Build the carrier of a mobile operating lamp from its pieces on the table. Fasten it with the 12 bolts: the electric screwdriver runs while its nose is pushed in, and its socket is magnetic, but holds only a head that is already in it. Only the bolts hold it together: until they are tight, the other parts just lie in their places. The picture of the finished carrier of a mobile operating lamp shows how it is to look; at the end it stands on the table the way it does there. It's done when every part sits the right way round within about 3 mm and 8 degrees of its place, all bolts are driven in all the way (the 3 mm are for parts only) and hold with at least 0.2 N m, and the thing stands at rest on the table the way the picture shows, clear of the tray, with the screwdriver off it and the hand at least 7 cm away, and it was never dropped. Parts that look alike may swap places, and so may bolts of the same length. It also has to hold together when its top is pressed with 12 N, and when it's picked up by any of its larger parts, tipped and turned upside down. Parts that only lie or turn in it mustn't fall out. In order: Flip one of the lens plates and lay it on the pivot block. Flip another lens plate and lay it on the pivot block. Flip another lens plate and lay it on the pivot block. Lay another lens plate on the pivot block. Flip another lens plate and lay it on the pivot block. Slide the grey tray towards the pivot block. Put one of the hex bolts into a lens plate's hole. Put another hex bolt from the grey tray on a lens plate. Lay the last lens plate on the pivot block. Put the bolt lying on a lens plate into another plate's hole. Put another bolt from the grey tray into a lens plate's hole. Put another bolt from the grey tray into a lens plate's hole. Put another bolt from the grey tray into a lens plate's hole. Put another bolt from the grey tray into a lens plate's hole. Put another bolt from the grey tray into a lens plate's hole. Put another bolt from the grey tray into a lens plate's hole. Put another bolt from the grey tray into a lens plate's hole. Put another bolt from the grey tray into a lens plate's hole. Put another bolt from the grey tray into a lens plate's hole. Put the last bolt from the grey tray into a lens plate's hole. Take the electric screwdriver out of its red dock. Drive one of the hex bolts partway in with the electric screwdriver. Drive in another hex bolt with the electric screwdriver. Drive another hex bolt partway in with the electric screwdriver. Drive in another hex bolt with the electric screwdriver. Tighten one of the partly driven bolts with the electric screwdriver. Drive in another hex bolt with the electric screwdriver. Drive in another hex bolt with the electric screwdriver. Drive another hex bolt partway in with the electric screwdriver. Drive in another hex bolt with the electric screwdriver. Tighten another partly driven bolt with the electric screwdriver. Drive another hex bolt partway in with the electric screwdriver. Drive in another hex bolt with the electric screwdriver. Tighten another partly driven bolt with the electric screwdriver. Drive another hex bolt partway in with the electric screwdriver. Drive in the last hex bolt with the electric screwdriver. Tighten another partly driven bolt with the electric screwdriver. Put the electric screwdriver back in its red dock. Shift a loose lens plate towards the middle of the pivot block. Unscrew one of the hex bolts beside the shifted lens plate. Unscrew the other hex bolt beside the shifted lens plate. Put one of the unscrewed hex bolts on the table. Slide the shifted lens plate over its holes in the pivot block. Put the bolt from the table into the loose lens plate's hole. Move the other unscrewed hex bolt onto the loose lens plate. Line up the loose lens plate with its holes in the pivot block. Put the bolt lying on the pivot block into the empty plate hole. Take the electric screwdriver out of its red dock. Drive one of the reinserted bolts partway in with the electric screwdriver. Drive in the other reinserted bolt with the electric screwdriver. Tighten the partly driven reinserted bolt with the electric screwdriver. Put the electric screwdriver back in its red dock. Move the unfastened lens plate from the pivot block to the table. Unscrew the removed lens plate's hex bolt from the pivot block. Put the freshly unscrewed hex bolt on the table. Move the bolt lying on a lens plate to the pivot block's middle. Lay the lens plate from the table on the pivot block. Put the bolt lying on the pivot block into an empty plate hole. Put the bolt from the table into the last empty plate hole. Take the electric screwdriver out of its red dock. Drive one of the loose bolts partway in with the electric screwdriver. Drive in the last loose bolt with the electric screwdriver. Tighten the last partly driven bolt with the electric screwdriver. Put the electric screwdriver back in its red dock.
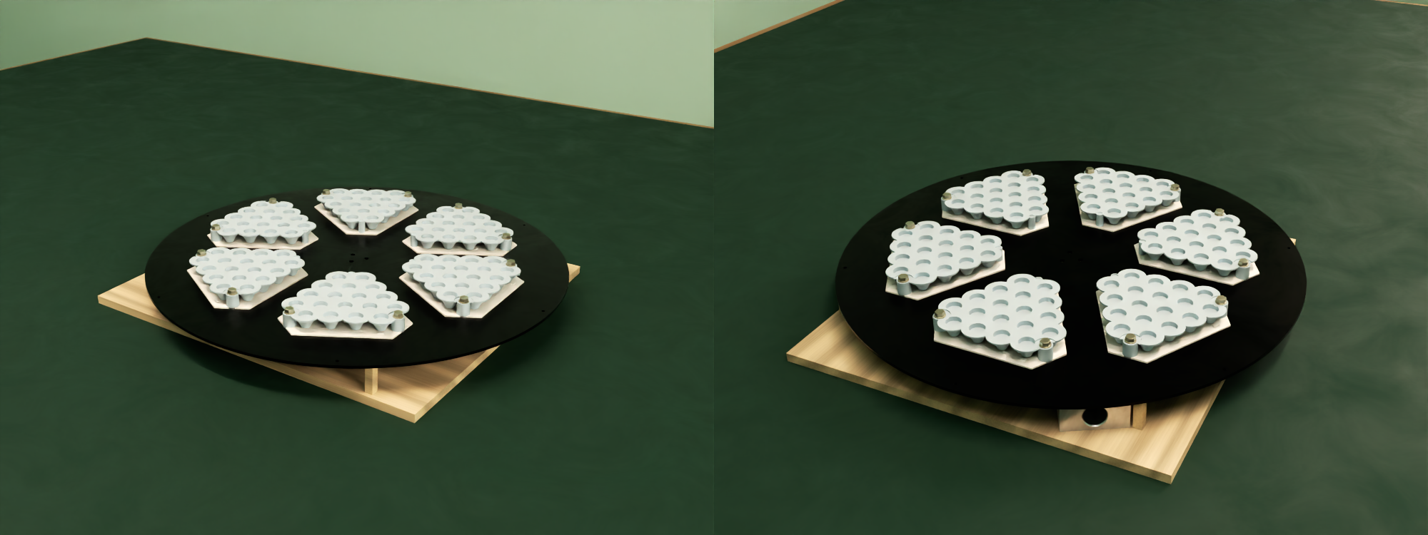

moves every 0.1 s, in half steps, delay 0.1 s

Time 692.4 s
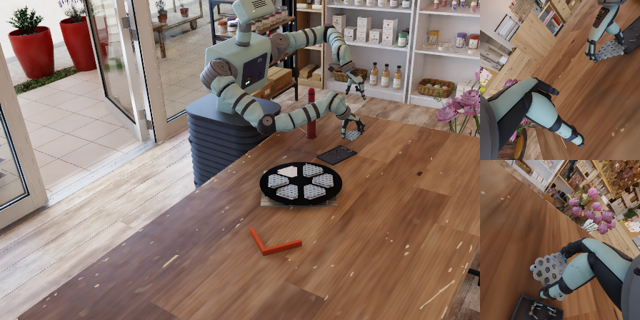C529 R600740722503600501591496542070t513498604i518581605m503581606e507713696 L622717776499600501432499573060t512511603i513413605m505464562e602668868

R413490434501478501500
R417490433501478501500
R419492431500478503500
R422492434500478503500
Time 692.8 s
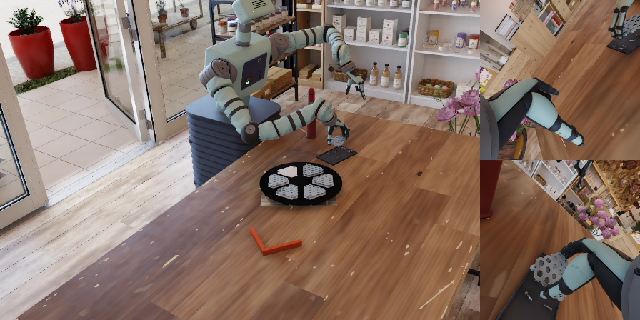C529 R581739707503600502583496556070t513498604i518581605m503581606e492713684 L622717776500600501432499573060t512511603i513413605m505464562e601668868

R423492436501480501500
R423488436501480501500e442490473
R421486437501480501500
R421492440501482501500
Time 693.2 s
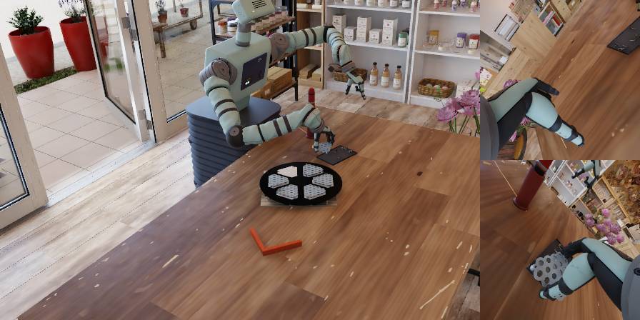C529 R565737692503600502573496568070t513498604i518581605m503581606e478711677 L622717776500600501432499573060t512511603i513413605m505464562e602668868

R423498441500486503500
R420500441499486501500
R414500441500486500500
R413500440501486501500t499503501e444486491
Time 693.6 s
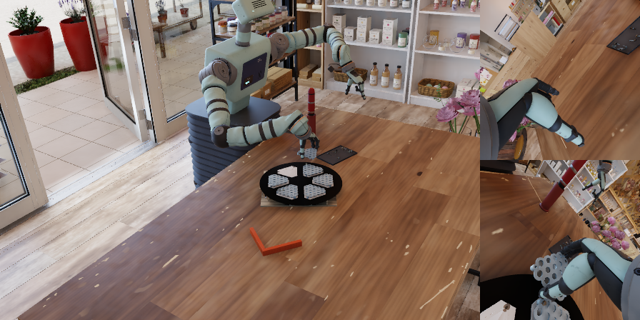C529 R547737679502600502564497576070t513498604i517581605m503581606e464707673 L622717776500600501432499573060t512511603i513413605m505464562e602668868

R420498441500488503500
R440498453500490503500
R458498468501492501500t500504500m501499499
R479498484
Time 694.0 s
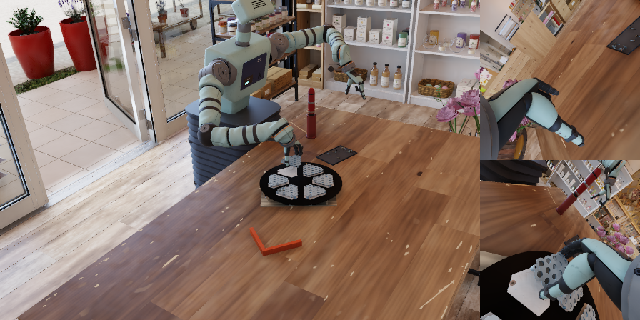C529 R532737667501600503558497582070t512498605i517581605m503580606e455704672 L622717776500600501432499573060t512511603i513413605m505464562e602668868

R493496496
R497496500
Rt501504501
hold
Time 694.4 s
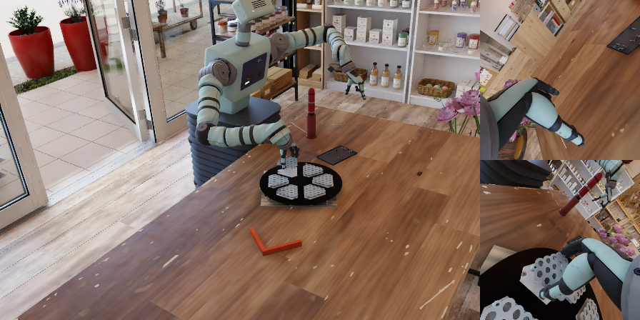C529 R531737666501600503557497582070t512498604i518581605m504580605e455704672 L622717776500600501432499573060t512511603i513413605m505464562e602668868

hold
hold
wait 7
R499500501
R497502500
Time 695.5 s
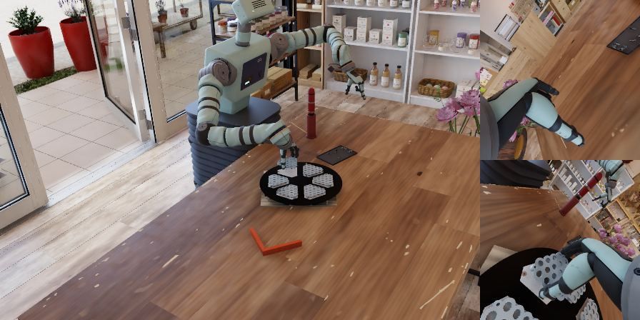C529 R531737666501600503557497582070t512498604i518581605m504580605e455704672 L622717776500600501432499573060t512511603i513413605m505464562e602668868

R496506499497502500500
R496508499t500503500
R497508500500502500500
R499508501500502500500
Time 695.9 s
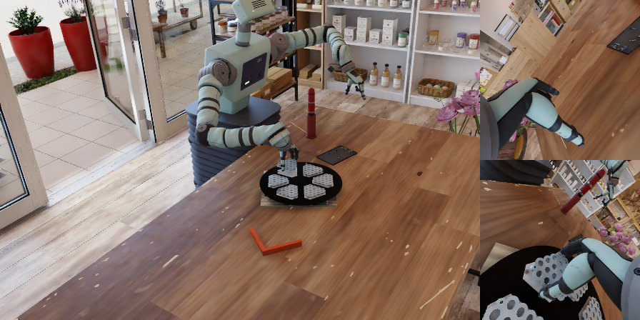C529 R530739665501600503558497581070t512498604i518581605m504580605e454705672 L622717776500600501432499573060t512511603i513413605m505464562e602668868

R499508501i500497501
R500506500499502499500
R500506500
R497506500499502501500m500499500
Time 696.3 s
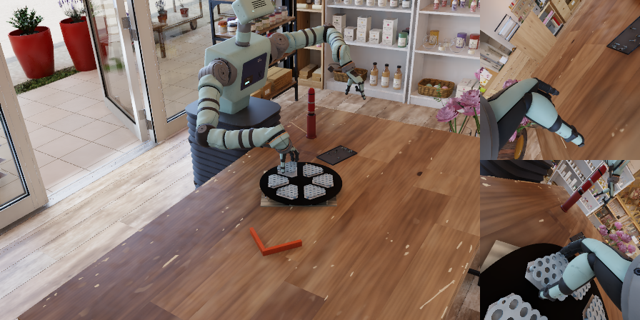C529 R530741665502600502559498581070t512498604i518581606m504580605e454706673 L622717776500600501432499573060t512511603i513413605m505464562e602668868

R497508500
R497508500t500504501
R499508501
R499508501
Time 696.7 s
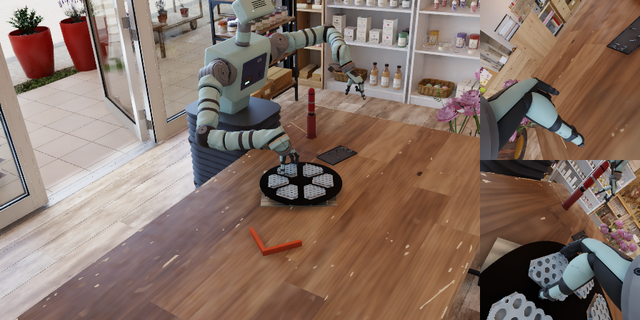C529 R530744665501600502560498580070t512498604i518581606m503580605e454707674 L622717776500600501432499573060t512511603i513413605m505464562e602668868

R497508500
R499496501
R499496501m500499501
hold
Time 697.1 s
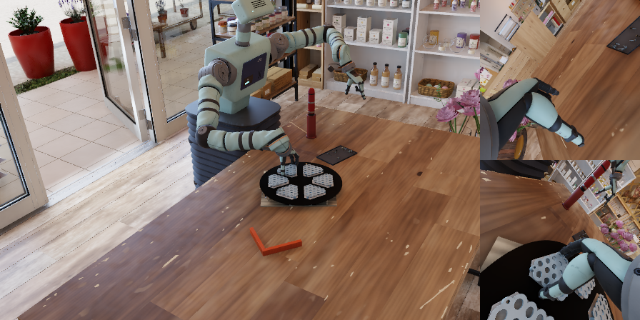C529 R530744665501600502560498580070t512498604i518581606m503580605e454708674 L622717776500600501432499573060t512511603i513413605m505464562e602668868

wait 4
Rt500503500
Rt500501500i500499500
Rt500499500i500501500m500501500
Rt500499500
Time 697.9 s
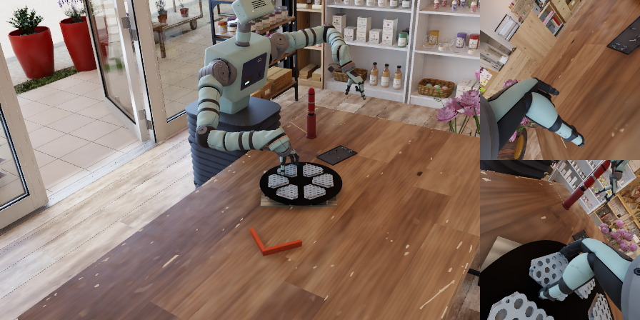C529 R530744665501600502560498580071t512498604i518581605m503580605e454707674 L622717776500600501432499573060t512511603i513413605m505464562e602668868

Rt500498500i500502500m500503500
Rt500498500i500503500m500504500
R499496501t500495499i500505499m500507500
Rt500494499i500505499m500508500
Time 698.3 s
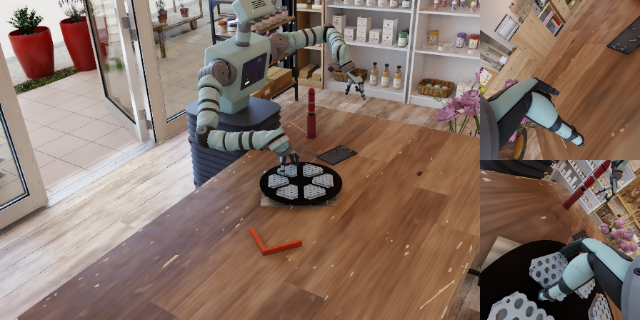C529 R530744665501600502560498580076t512495604i518584605m503583605e454707674 L622717776500600501432499573060t512511603i513413605m505464562e602668868

Ri500504499
R500494503m500502500
Rt501499500
R500494503
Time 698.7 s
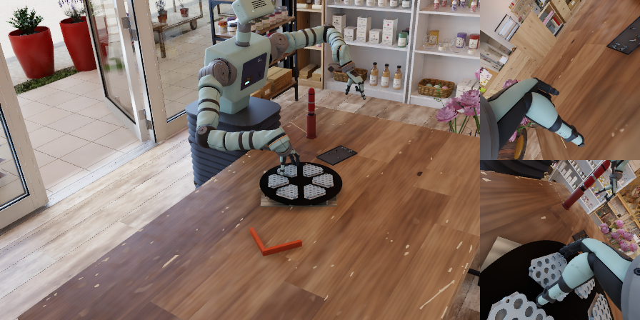C529 R530744665501600502560498580081t512489603i518589604m503590605e454707674 L622717776500600501432499573060t512511603i513413605m505464562e602668868

hold
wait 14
Rt500501500
Rt500503501i500498500m500498500
R499496501500496500500i500498501
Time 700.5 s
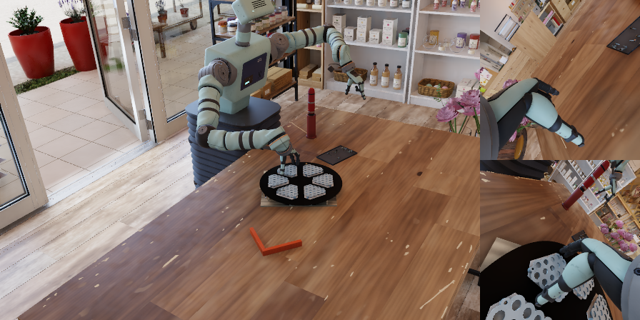C529 R530743665501600502560498580081t513490603i518588604m503589605e454707674 L622717776500600501432499573060t512511603i513413605m505464562e602668868

Rt500501500
R499498501500496500500
Rt500501500i500499500m500499500
Rt500508500i500495500m500495500
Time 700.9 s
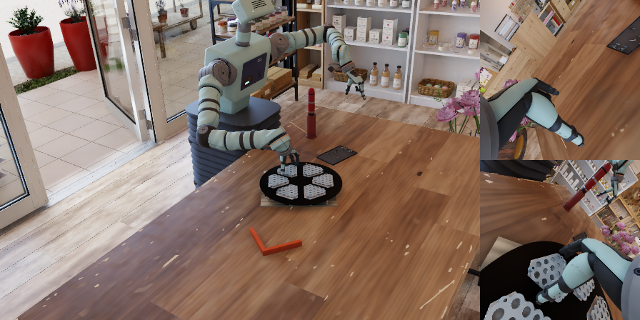C529 R530744665501600502557498582081t513492604i518587605m503588605e455707673 L622717776500600501432499573060t512511603i513413605m505464562e602668868

Rt500508501i500495500m500495500
Ri500494500m500494500
Rt499502500i500498500m500495500
Rt500504501i500497501m500500501
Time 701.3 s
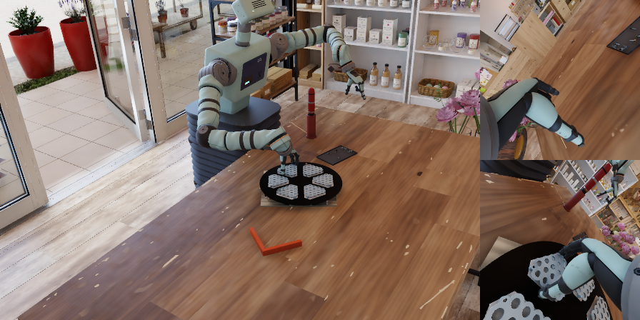C529 R530743665501600502557498582072t513498604i518582605m503582605e455707673 L622717776500600501432499573060t512511603i513413605m505464562e602668868

Ri500498501
Rm500501500
hold
hold
hold
hold
hold
Rt500503500
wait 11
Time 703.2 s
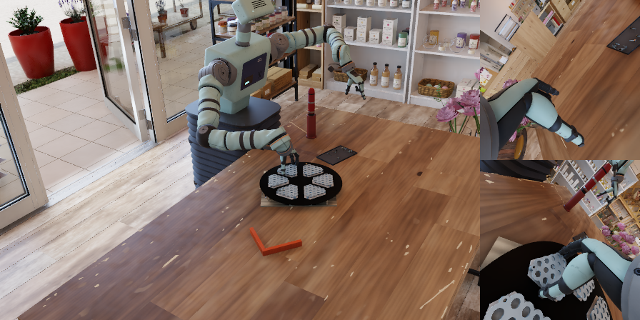C529 R530743665501600502557498582072t513498604i518582605m503583605e455707673 L622717776500600501432499573060t512511603i513413605m505464562e602668868

R497498503499502499500
hold
R497498503500502500500
hold
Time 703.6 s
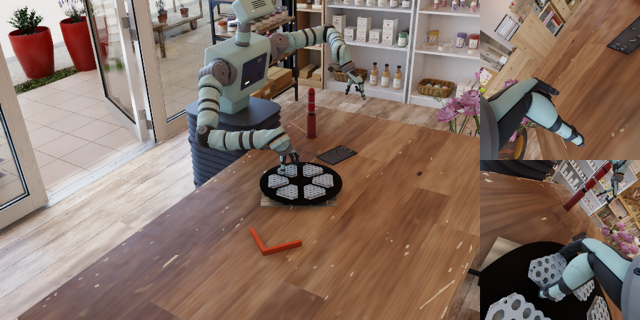C529 R530744666501600501558498581072t513498604i518582605m503583605e454707674 L622717776500600501432499573060t512511603i513413605m505464562e602668868

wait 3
Ri499498500
Rt501503500
hold
hold
Ri500497501
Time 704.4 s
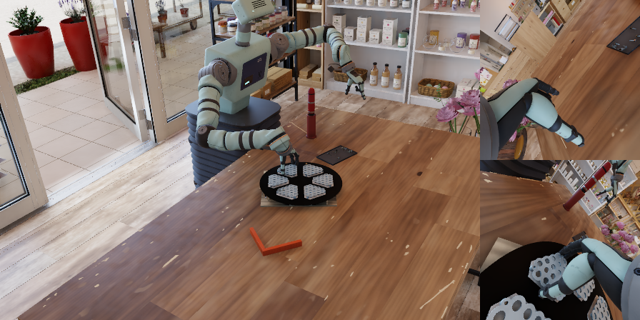C529 R530744666501600501558498581072t513499604i517582605m503583605e454707674 L622717776500600501432499573060t512511603i513413605m505464562e602668868

Rt500503501
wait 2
Ri500498500
hold
Rt500502500i500499500
R499496501t500501500
R500494500t500499500i500501500m500501500
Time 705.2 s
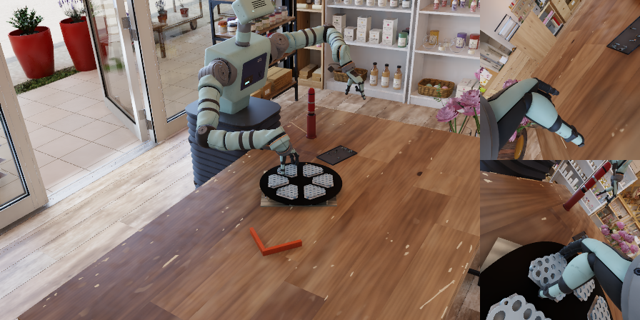C529 R530744666501600501558498581072t513498604i517582605m503583605e454707674 L622717776500600501432499573060t512511603i513413605m505464562e602668868

Rt500498500i500502500m500502500
R499496501t500497500i500502500m500503500
Rt500496500i500503500m500503500
Rt500495499i500503500m500503500
